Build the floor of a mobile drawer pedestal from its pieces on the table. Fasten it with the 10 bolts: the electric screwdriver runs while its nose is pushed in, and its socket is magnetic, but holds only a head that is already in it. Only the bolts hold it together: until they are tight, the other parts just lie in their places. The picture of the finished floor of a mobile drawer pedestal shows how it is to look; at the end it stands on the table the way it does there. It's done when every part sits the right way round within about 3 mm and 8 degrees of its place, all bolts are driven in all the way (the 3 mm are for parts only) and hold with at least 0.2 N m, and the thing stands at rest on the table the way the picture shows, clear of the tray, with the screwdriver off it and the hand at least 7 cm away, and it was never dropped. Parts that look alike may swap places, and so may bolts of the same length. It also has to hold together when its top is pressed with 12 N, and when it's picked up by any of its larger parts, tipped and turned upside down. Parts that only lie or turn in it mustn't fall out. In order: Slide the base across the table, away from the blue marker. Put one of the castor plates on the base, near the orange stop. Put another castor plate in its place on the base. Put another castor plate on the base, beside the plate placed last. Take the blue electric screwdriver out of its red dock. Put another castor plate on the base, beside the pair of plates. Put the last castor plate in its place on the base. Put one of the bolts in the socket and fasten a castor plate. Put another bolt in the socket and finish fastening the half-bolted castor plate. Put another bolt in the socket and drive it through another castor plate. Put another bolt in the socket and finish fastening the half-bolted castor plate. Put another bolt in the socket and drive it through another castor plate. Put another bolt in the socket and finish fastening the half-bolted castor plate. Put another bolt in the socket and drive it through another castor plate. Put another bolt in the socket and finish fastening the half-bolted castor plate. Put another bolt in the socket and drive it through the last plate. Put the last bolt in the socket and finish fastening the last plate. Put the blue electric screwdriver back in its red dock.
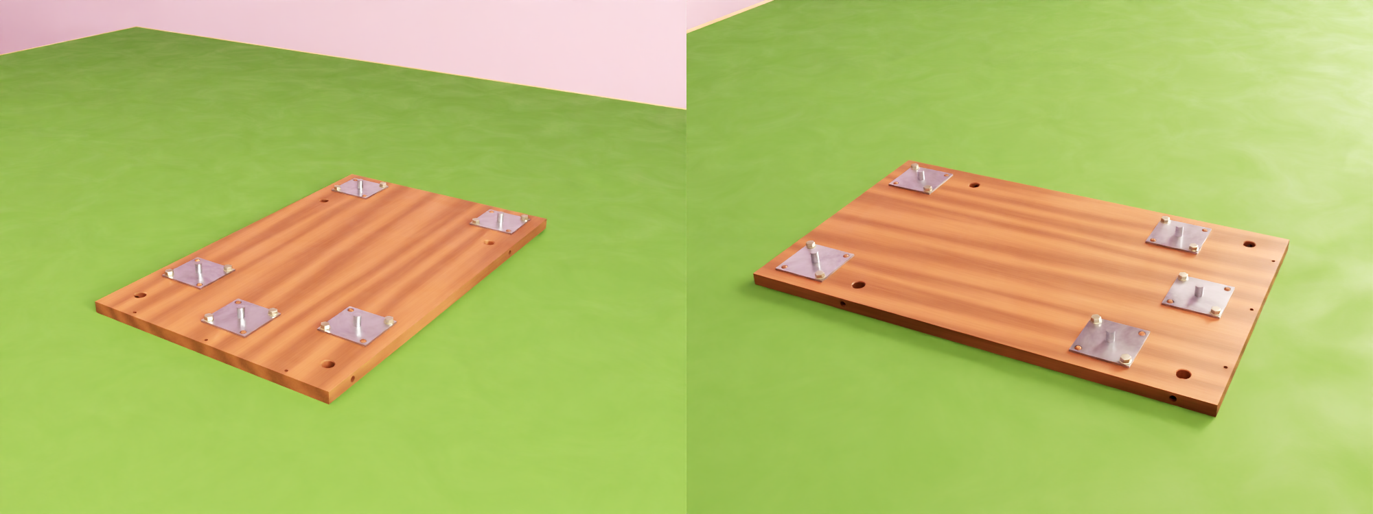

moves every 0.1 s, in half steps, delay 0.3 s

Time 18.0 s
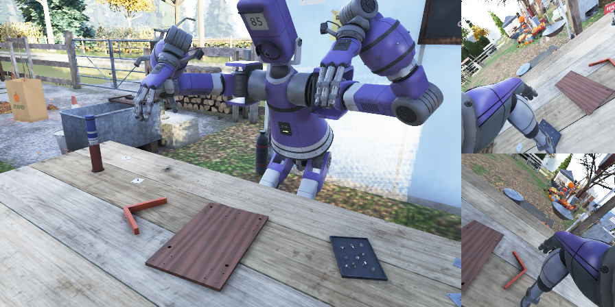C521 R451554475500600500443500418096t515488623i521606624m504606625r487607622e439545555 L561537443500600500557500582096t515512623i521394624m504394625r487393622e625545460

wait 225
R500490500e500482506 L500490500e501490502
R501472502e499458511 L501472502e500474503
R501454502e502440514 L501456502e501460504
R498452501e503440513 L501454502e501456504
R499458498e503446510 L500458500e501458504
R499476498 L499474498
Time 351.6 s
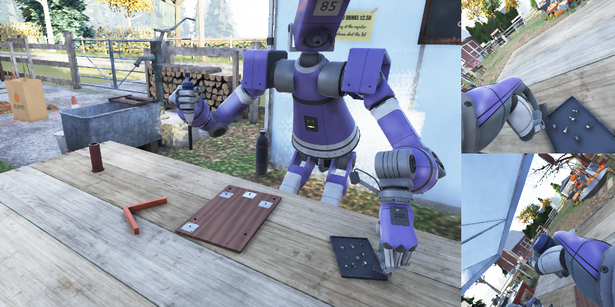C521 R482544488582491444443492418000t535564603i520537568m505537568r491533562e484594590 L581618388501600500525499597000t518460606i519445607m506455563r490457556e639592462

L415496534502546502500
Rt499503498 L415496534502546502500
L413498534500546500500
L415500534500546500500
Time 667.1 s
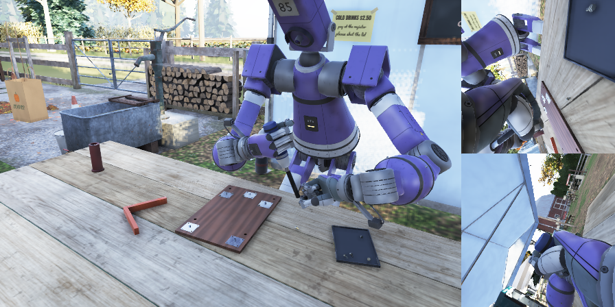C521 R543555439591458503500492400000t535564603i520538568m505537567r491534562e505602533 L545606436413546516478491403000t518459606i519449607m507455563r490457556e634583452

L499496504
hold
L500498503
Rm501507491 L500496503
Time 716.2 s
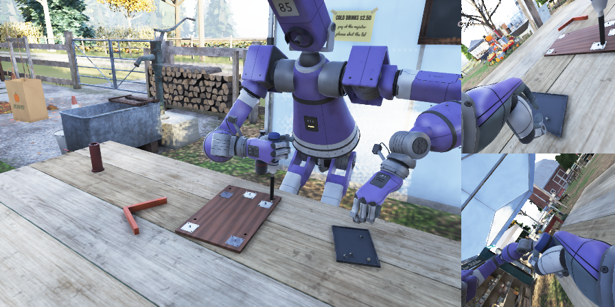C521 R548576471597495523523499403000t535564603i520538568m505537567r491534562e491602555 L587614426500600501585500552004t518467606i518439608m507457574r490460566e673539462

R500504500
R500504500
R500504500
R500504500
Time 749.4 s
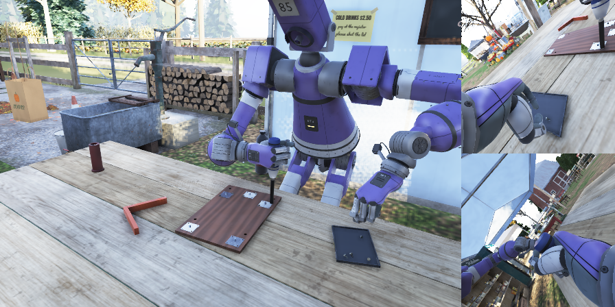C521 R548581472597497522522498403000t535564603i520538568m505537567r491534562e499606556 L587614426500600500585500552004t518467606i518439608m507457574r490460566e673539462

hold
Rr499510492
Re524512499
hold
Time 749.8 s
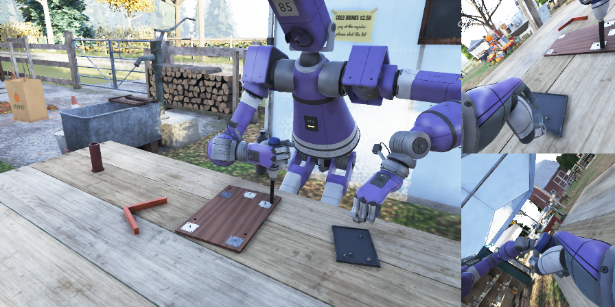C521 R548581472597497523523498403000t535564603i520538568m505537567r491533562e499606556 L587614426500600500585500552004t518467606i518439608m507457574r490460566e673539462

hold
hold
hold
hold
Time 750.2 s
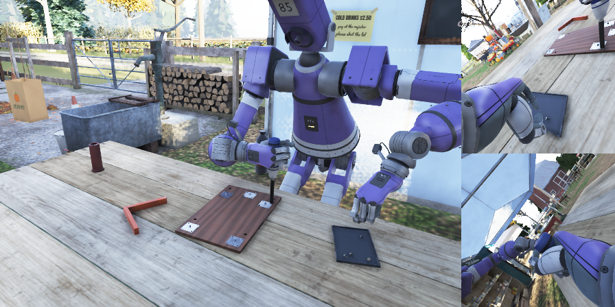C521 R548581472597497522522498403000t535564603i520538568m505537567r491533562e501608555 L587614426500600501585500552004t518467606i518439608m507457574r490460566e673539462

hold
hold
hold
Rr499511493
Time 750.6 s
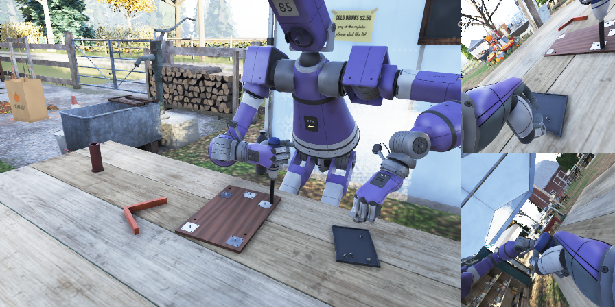C521 R548581472597497522522498403000t535564603i520538568m505537567r491533562e501608555 L587614426500600500585500552004t518467606i518439608m507457574r490460566e673539462

hold
hold
hold
hold
hold
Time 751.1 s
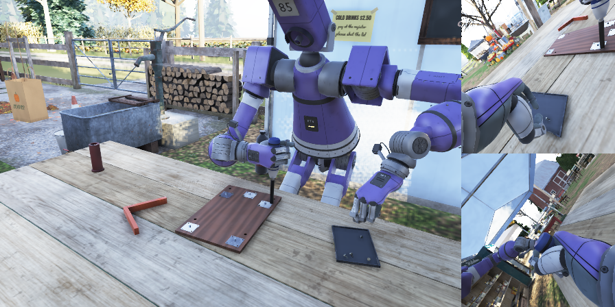C521 R548581472597497522522498403000t535564603i520538568m505537567r491534562e501608555 L587614426500600500585500552004t518467606i518439608m507457574r490460566e673539462

hold
Rr498510492
hold
hold
hold
hold
Rr499510492
hold
hold
hold
hold
Ri500507490
hold
hold
hold
Rr500510491
hold
hold
Ri501507490
hold
hold
Rr499510492
hold
hold
hold
hold
hold
Rr498510492
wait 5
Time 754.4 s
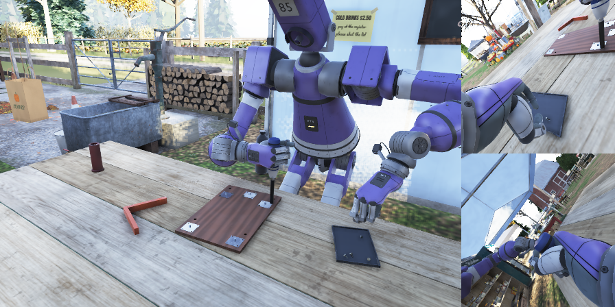C521 R548581472597497522522498403000t535564603i520538568m505537567r490533562e501608555 L587614426500600500585500552004t518467606i518439608m507457574r490460566e673539462

Ri501507491
hold
hold
Rr499510492
hold
hold
hold
hold
Ri501507490
hold
Rr500510492
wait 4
Ri500507490
Rr499510492
hold
hold
hold
Rr498510492
hold
hold
hold
Ri501507490
hold
hold
R507510499503500503500 L499504499500502500500
R518510496504500510500m500508492 L499510499501504499500
R535516493506500523500r499510492 L499524499501510499500
R549522493507500533500 L499536499501518496500
R554528494506500537500 L496544499501520496500
R551530494506500537500m500507491 L496546499501516496500
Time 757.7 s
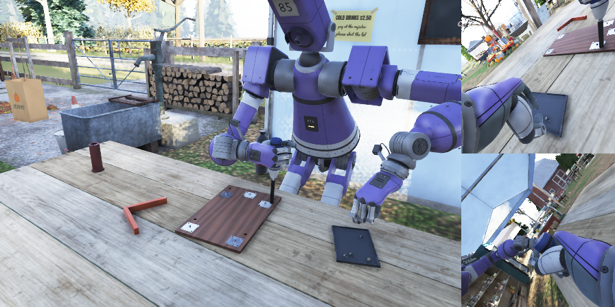C521 R549581472597499522522499403000t535564603i520538568m505537567r490534562e500607555 L587614426500600500586500551004t518467606i518439608m507457574r490460566e673539462

R544526493504502530500 L499536499501510499500
R535520496504502521500r500510492 L500526500
R523508497503502511500 L500516500500502500500
R516496499 L499510499
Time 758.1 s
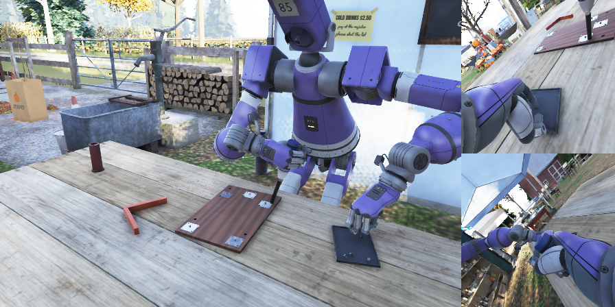C521 R560586470594525523522509403000t535564603i520538568m506537568r490534562e497604550 L586623425503600502592496540004t518467606i518439608m507457574r490460566e670545460

R511480500
R506472500500500494500 L500504500
R501480499
Ri501507489
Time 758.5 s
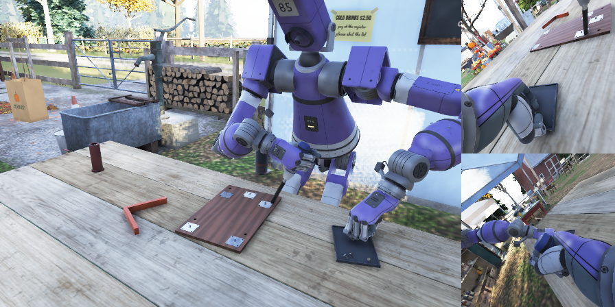C521 R565588469591534523520513403000t535564603i520538568m506537568r491534562e497603546 L586627425503600502593496538004t518467606i518440608m507457574r490460566e670547459

Li499498501
R500498500
Rm500507490r499510491
Li499497501
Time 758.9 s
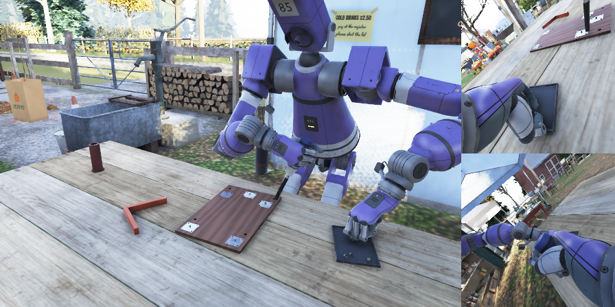C521 R566585470592532523520512403000t535564603i520538568m506537568r491534562e497603545 L586627425503600502593496538004t518467606i518440607m507457574r490460566e670548459

Li499497502
hold
L500504500
Li499497502
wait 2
Lt500499500i500499501
Lt500497499i500502500m500500498r500500498
Lt500496498i500503499m500500497r500500497
Lm500500497
Lt500497499m500500497r500500497
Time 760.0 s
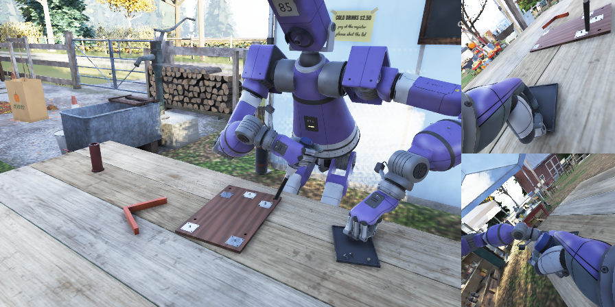C521 R566585470592531523520512403000t535564603i520538568m506537567r491533562e497603545 L586627425503600502593497538004t518467606i518440607m507457574r490460566e670548459

Rm500507491 Li500501500m500500497r500500497
Rr498510492 Lm500500497
L501504501i500501500m500500497r500500497
Lt500499500i500502500m500500497r500499497
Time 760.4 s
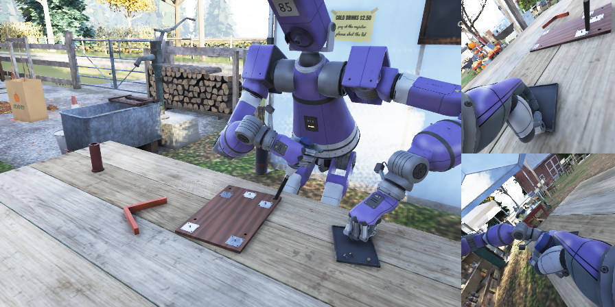C521 R566585470592531523520512403000t535564603i520538568m506537567r491533562e497603545 L586627425503600502593496538000t518463604i519442606m507457571r490460563e669548459

Lm500500497
Lt500499500m500499498r500499499
L501504501i500501501r500499499
Rr500511492 Lt500498500m500499499
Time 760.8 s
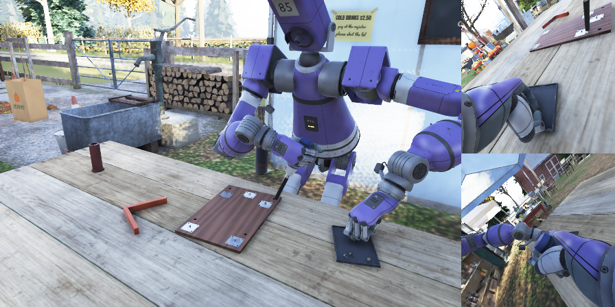C521 R566585470592531523520512403000t535564603i520538568m505537567r490533562e497603545 L586627425503600502592496538000t518462604i519444605m507457566r490459559e670548459

Li500501501r500499499
hold
Lt500499500i500501501
Lt500499500i500501501
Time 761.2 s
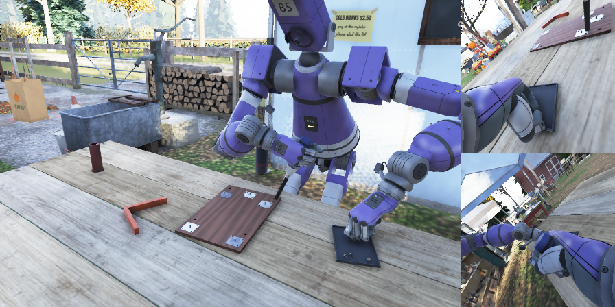C521 R566585470592531523520512403000t535564603i520538568m505537567r490534562e497603545 L586627425503600502592497538000t518461604i519445605m507456564r490458557e669548459

L503506500
Li500501501
L503504500t500498500
Li500501501
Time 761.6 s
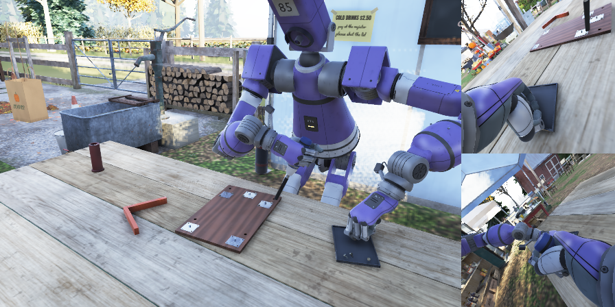C521 R566585470592531523520512403000t535564603i520538568m506537567r491534562e497603545 L586627425503600502592497538000t518460605i519446605m507456564r490458557e669548459

Lt500498499i500502500
hold
Lt500498499
hold
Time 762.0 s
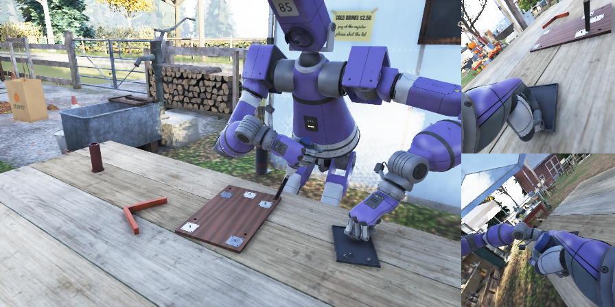C521 R566585470592531523520512403000t535564603i520538568m506537567r491534562e497603545 L586627425503600502593497538000t518460605i519446606m507456564r490458557e669548459

Le504520510
hold
Rr499510492
R499500499500500503500
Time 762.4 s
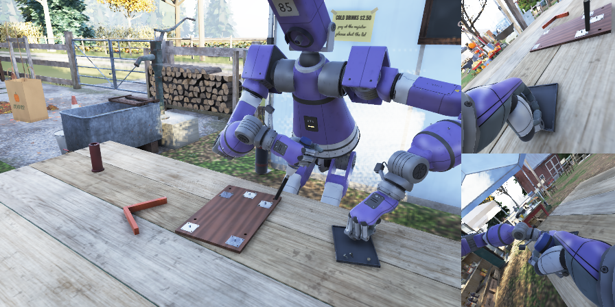C521 R566585470592531523520512403000t535564603i520538568m506537567r491534562e497603545 L586627425503600502593497538000t518460605i519446606m507456564r490458557e669548459

hold
hold
hold
hold
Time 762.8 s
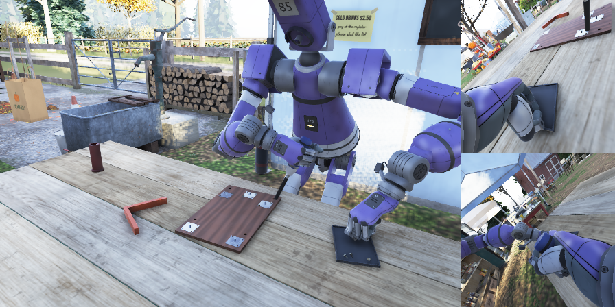C521 R566585470592532523520512403000t535564603i520538568m506537567r491534562e497603545 L586627425503600502593497538000t518460605i519446606m507456564r490458557e670550460

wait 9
R500498500499500501500 L501504501
R499498499 L501502501
R493494496499502496500 L501496501
R489488492499502493500m499507491 L501490501
R484484490499502490500i501507490 L499480501499502499500
R482478487497504486500 L496472501499506499500t500497499i500502499
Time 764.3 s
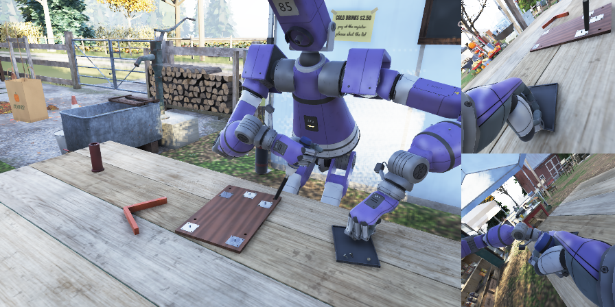C521 R566584469592532523520512403000t535564603i520538568m506537567r491534562e497603545 L586627425503600502593496538000t518460605i519446606m507456564r490458557e670550460

R479476484497506483500 L490468501499518499500
R476474482497506483500m500507491 L483468503499530499500
R475472480497506483500 L476472507499544496500i500503499
R476472482496504482500 L470474510496556496500
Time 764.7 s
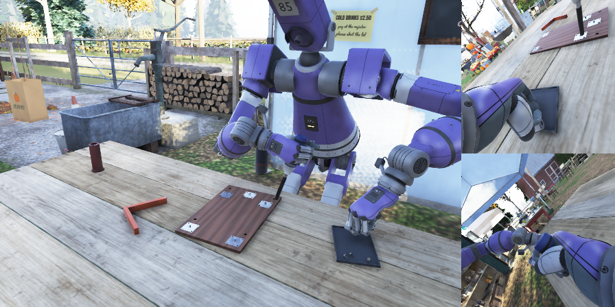C521 R563580467595523520519508402000t535564603i520538568m505537567r491534562e498603546 L586623425504600501594496535000t518460605i519446606m507456564r490458557e670548460

R476474482496504482500 L466474511494564497500
R476474482497506480500 L466476511492568497500
R477474483499506482500 L466478511487566499500
R477474483497506483500e501502496 L469478511486566500500
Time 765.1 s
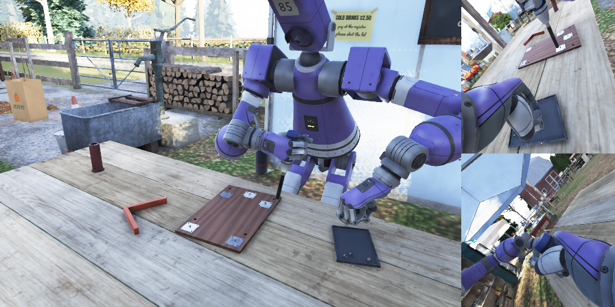C521 R558575463598512517516505401000t535564603i520538568m505537567r491534562e499604545 L581617427506600498600494508000t518459606i519446607m507456564r490458557e668552458

R477472483496506482500e492496494 L469478511483566503500
R476474482496506482500m501507491 L469482511482564507500
R476474482497504480500 L470484513479564513500
R477472483497504480500e501498493 L475488511479562518500
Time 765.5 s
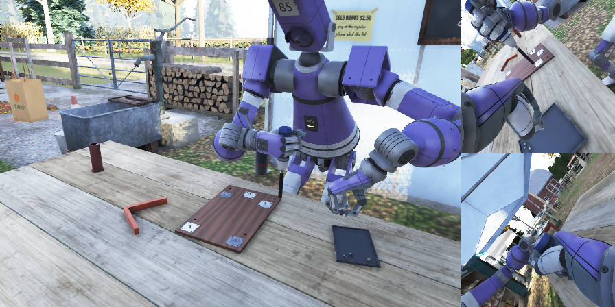C521 R553569459599496512512500401000t535564603i520538568m505537567r491534562e501605544 L573612429502599486589492456000t518459606i519446607m507456564r490458557e660561454

R477472483499506482500e490492496 L476492510479560521500
R476474482497506483500e492494494 L476496510480558525500
R476474482496506482500e496496493 L476498510482558530500
R479474482497506480500m500507491e496496493 L479500507485556535500
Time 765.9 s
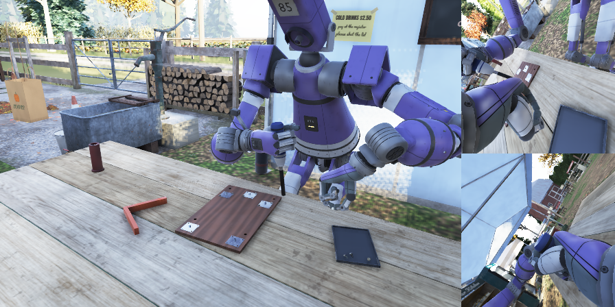C521 R548562455598482509509496400000t535564603i520538568m506537567r491534562e502605543 L567609431483595474562490422000t518459606i519446607m507456564r490458557e654565451

R480474483499506482500e492492494 L479502504489552540500
R480476480497504483500e491492492 L477504503493550544500
R484480479497504486500 L477504503497550545500
R491486477497504489500 L479506501499548547500i501503498
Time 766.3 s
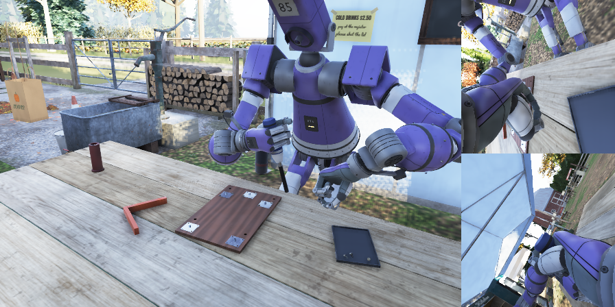C521 R543557451595469506504493400000t535564603i520538568m506537567r491534562e500604542 L561608433452584477528490405000t518459606i519447607m507456564r490458557e653568452

R499494476499502493500 L479504501500544545500
R506500475500502497500m499507491 L476504501501540541500
R510504476501502499500 L472502503501530530500e455522492
R513506476 L469500506500518520500
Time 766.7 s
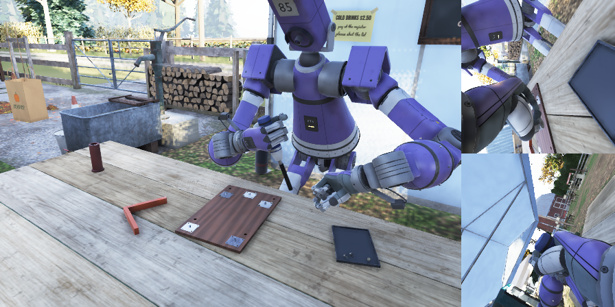C521 R540553446591459504500491400000t535564603i520538568m506537567r491534562e501603539 L555608434422563498497492400000t518459606i519447607m507456564r490458557e649574453

R510506479 L473500504500508508500
R508504483 L480500503500504503500
R506502489 L489498503
L493498501
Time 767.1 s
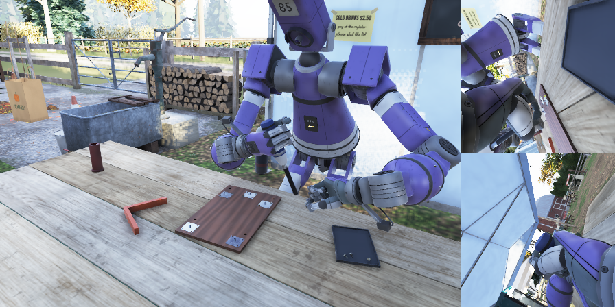C521 R542554442591458503500492400000t535564603i520538568m505537567r491534562e504602535 L550607435413547513480491402000t518459606i520447607m507456564r490458557e640580452

R501500499m500507491
R500500500
hold
hold
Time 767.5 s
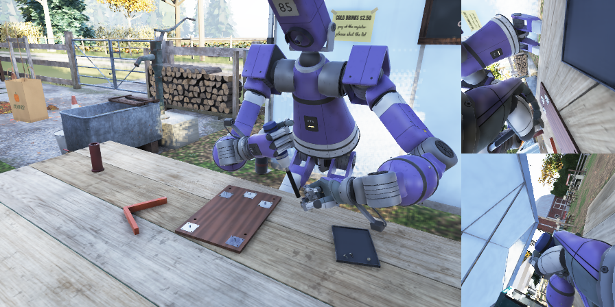C521 R543554439591458503500492400000t535564603i520538568m505537567r491534562e505602532 L547607436412546515479491403000t518459606i520447607m507456564r490458557e637581451

hold
hold
Rm501507491
hold
hold
Rr498510491
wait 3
Rm500507491r499510492
hold
L500498500
L499492499
Rr500511492 L496488499
Rm499507491 L494490497
L496490499
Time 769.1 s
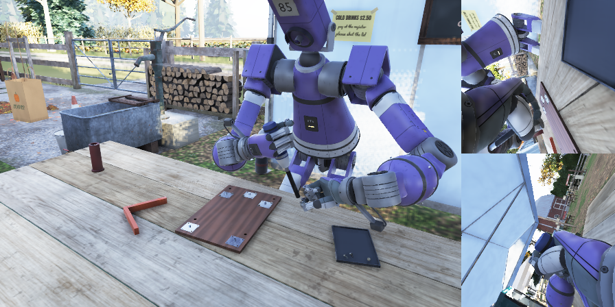C521 R543555439591458503500492400000t535564603i520538568m506537567r490533562e505602533 L547607436412546515479491403000t518459606i520447607m507456564r490458557e637581451

hold
L499494501
hold
L500496503
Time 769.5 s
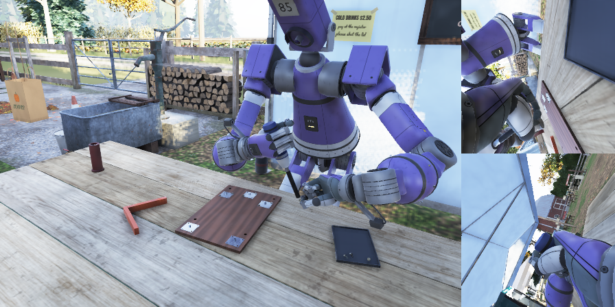C521 R543555439591458503500492400000t535564603i520538568m505537567r491533562e505602533 L546605435412546515479491403000t518459606i520447607m507456564r490458557e636580451

hold
L499498504
Ri500507490m500507491 L499498504i500504498
L499496504
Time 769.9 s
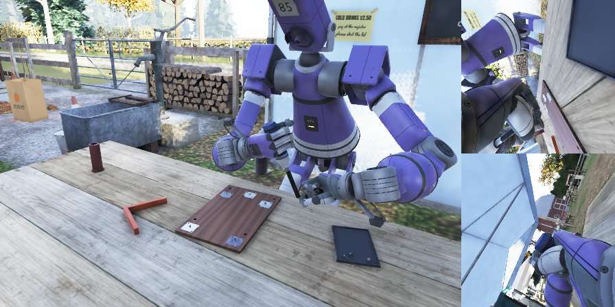C521 R543555439591458503500492400000t535564603i520538568m505537567r491533562e505602533 L545604436412546515479491403000t518459606i520447607m507456564r490458557e636580450

Lt501498499
L500496503
hold
Rm501508491r499510492 L500496503
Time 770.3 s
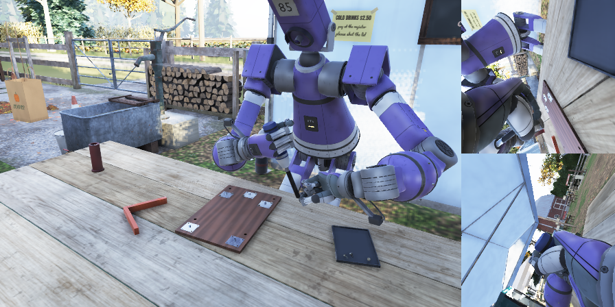C521 R543555439591458503500492400000t535564603i520538568m505537567r491534562e505602532 L545604436412546515479491403000t518460606i519447607m507456564r490458557e636580451

Lt499497499
L499496501
Ri501507489 L500500500
L500500500
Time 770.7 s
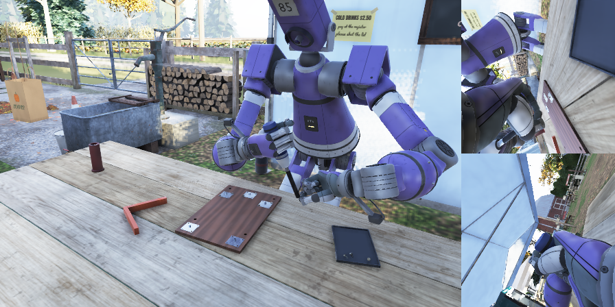C521 R543555439591458503500492400000t535564603i520538568m505537567r491534562e505602533 L545603437412546515479491403000t519460606i519447607m507456564r490458557e636580451

hold
hold
Rm500507491
hold
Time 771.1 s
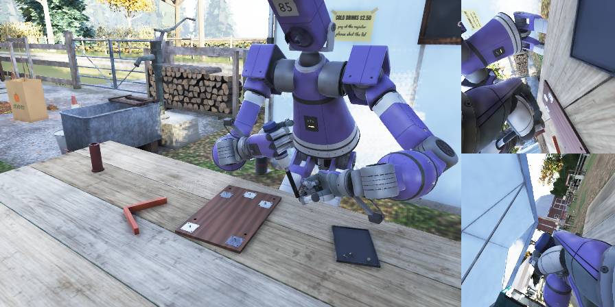C521 R543555439591458503500492400000t535564603i520538568m506537568r491533562e505601533 L545603437412546515479491403000t519460606i519447607m507456564r490458557e636580451

hold
L499500499t499495498i501504498
L494500497t499495497i501505497m500500499r500499499
Rm499507491 L493500496t499494497
Ri501507490 L493498496i501506496
L494494497m500499499
L494492500
L493492501
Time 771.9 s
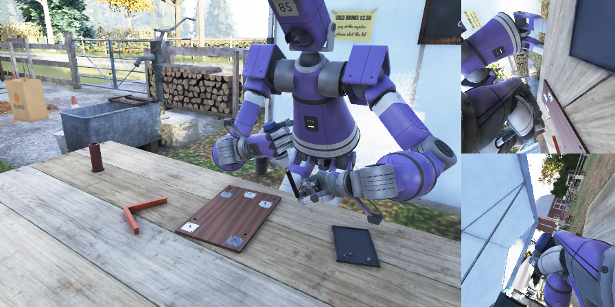C521 R543555439591458503500492400000t535564603i520538568m506537568r491533562e505601532 L544603436412546515479491403000t519460606i519447607m507456563r490457556e635580450

L493490501
Rm500507491 L493488501
L492488500
L492488500
